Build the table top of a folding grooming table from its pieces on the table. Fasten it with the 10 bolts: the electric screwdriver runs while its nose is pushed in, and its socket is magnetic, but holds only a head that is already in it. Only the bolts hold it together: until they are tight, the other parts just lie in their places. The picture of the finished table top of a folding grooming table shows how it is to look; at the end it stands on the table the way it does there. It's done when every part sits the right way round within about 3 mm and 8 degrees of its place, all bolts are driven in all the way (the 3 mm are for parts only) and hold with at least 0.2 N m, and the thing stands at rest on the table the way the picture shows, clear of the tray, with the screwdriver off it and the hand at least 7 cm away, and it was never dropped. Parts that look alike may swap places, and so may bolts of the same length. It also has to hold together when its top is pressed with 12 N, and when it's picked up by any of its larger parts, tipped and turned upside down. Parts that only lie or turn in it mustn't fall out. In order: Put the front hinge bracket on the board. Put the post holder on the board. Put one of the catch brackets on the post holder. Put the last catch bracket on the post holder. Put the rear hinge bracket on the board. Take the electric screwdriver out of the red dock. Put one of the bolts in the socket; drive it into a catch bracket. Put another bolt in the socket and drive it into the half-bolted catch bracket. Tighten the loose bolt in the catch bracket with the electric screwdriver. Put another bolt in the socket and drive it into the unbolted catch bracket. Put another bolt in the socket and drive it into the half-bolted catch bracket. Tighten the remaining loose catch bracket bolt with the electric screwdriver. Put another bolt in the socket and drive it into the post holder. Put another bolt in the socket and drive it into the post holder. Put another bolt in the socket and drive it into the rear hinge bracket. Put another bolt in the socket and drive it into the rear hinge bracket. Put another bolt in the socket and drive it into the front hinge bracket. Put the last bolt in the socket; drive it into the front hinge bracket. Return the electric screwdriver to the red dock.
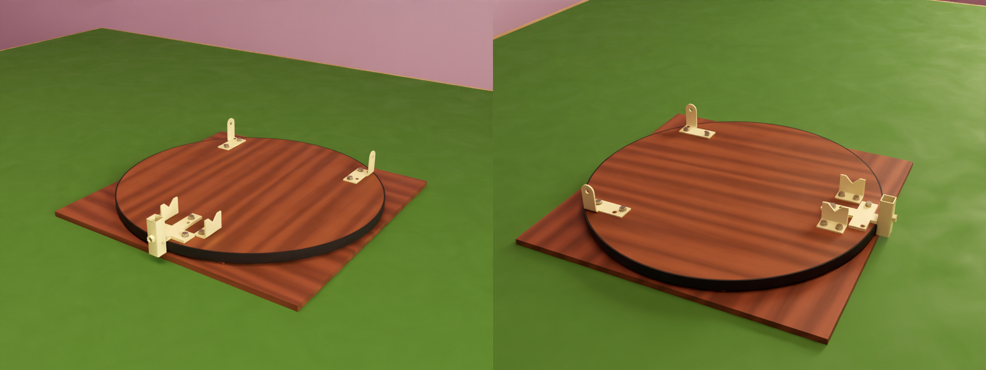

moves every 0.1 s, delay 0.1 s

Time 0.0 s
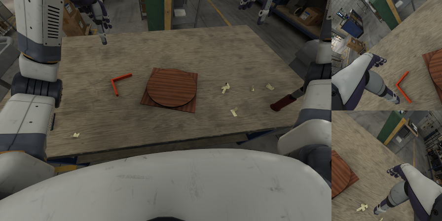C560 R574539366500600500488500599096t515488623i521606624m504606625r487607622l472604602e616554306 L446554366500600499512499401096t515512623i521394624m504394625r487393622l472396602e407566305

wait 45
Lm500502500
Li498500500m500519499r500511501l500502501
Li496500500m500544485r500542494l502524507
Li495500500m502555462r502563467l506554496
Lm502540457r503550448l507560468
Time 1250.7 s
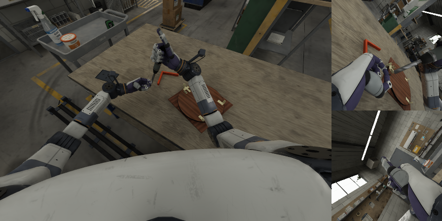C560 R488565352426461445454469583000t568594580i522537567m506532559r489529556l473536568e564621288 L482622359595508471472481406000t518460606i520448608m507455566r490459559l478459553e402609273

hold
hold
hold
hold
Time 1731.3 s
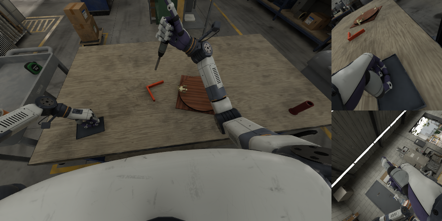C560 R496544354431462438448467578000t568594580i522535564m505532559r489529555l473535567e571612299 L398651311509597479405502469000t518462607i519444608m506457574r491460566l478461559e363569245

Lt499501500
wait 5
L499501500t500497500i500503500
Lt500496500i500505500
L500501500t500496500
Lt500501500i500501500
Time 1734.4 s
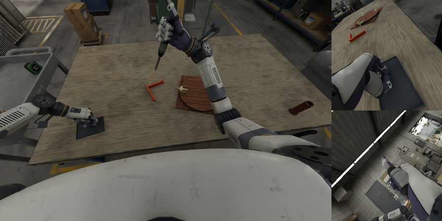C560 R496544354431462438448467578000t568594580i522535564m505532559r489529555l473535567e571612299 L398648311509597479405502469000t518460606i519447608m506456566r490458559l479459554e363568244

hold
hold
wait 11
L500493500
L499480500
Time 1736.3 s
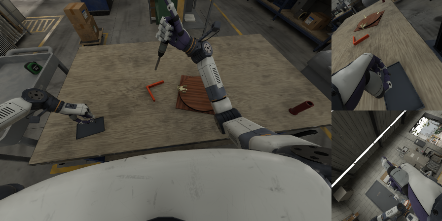C560 R496544354431462438448467578000t568594580i522535564m505532559r489529555l473535567e571612299 L399636312510597477406502467000t518460606i519447608m506456566r490458559l479459554e362564243

L540489526485488488500
L543496528484487487500e512518533
L543497528484486487500
L542496527484486488500
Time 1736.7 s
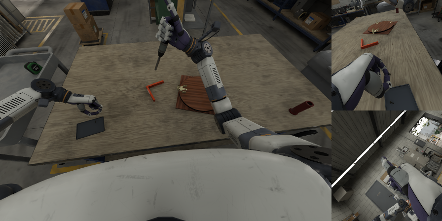C560 R496544354431462438448467578000t568594580i522535564m505532559r489529555l473535567e571612299 L415630321529588462413508452000t518460606i519447608m506456566r490458559l479459554e365569253

L542495526484487488500
L542495526484487487500
L542495526484486487500e516515523
L542496526484486488500
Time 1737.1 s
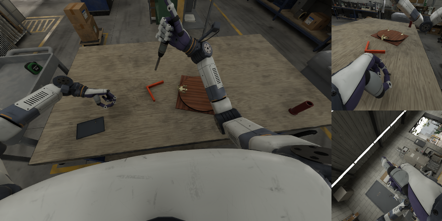C560 R496544354431462438448467578000t568594580i522535564m505532559r489529555l473535567e571612299 L433627331551571451425508434000t518460606i519447608m506456566r490458559l479459554e372577264

L543496526484486488500
L544496525484486487500
L544496525484487487500
L544497526484487487500e523526513
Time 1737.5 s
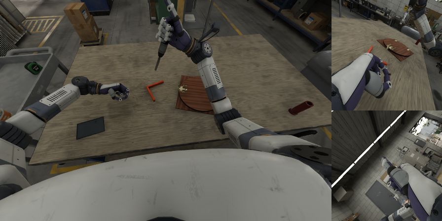C560 R496544354431462438448467578000t568594580i522535564m505532559r489529555l473535567e570612299 L451625342571548449440503420000t518460606i519447608m506456566r490458559l479459554e379584272

L542497525485487488500e524528509
L540499523485487489500
L535498520487488490500e523521505
L530498517489490491500
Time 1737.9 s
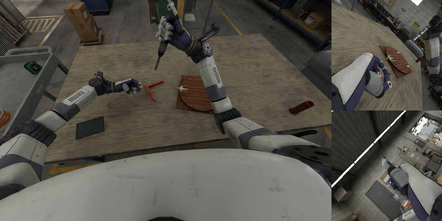C560 R496543354431462438448467578000t568594580i522535564m505532559r489529555l473535567e571611299 L469622352586523455455492411000t518460606i519447608m506456566r490458559l479459554e389593277

L524499513491492493500
L519499511493493495500
L513499507495495496500
L506498503t501497498
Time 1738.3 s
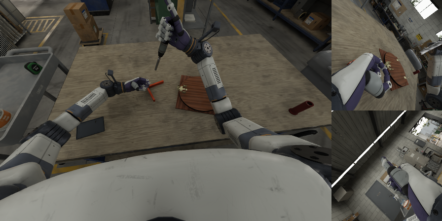C560 R496544354431462438448467578000t568594580i522535564m505532559r489529555l473535567e571612299 L480621359593508463465484408000t518460606i519447608m506456566r490458559l479459554e396599279

hold
Li500502499
Lt500497498
hold
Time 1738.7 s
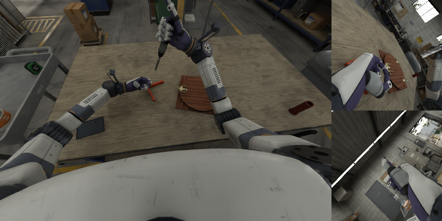C560 R496544354431462438448467578000t568594580i522535564m505532559r489529555l473535567e571612299 L482621360593506465466483407000t518460606i519447608m506456566r490458559l479459554e397600279

hold
hold
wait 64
R498505498501498500500 L500500500499503501500
R495515496503494500500 L500500501498509504500
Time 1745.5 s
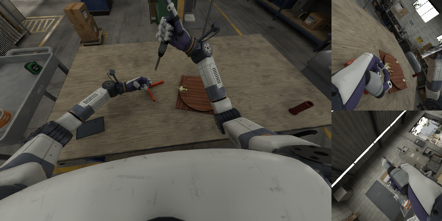C560 R496544354431462438448467578000t568594580i522535564m505532559r489529555l473535567e571612299 L482621360593506465466483407000t518460606i519447608m506456566r490458559l479459554e397600279

R493525495504491500500 L500499502498513505500
R492531495504489501500 L499499502498513505500
R492532495504489501500 L500499500499509503500
R493528494505490500500
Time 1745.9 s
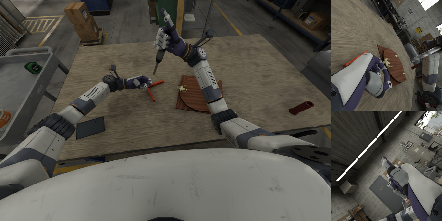C560 R494553352439464429440464571000t568594580i522535564m505532559r489529555l473535567e566613299 L481621359587509451454478414000t518460606i519447608m506456566r490458559l479459554e400596286

R494522494504492500500 L500500499
R495517495503493500500
R496512497502495500500
hold
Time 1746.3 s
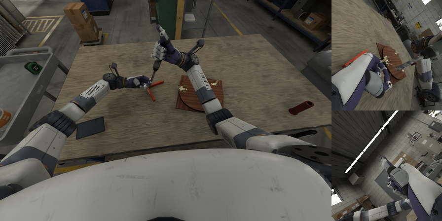C560 R491563350448467421432460561000t568594580i522535564m505532559r489529555l473535567e562613300 L481621359585510448451477416000t518460606i519447608m506456566r490458559l479459554e401595288

hold
hold
hold
hold
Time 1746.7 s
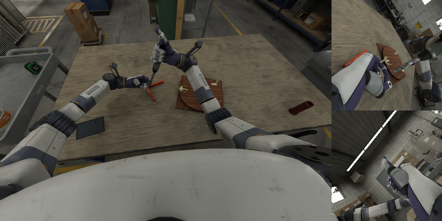C560 R491565349450468420431460560000t568594580i522535564m505532559r489529555l473535567e561612300 L481621359585510448451477416000t518460606i519447608m506456566r490458559l479459554e401595288

R500499500501500500500
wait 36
L500499500500499500500
L500498502501497500500t499496497
L501497503501495500500
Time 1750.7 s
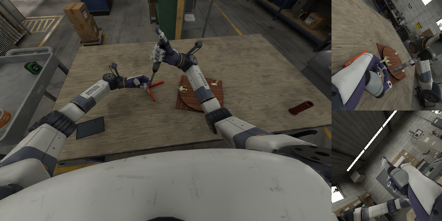C560 R491565349450468420431460560000t568594580i522535564m505532559r489529555l473535567e561612300 L481621359586511449452477415000t518460606i519447608m506456566r490458559l479459554e401595287

L501497502502495501500
L501497500502495501500
L501497499502494500500t501497498
L501497499502494500500
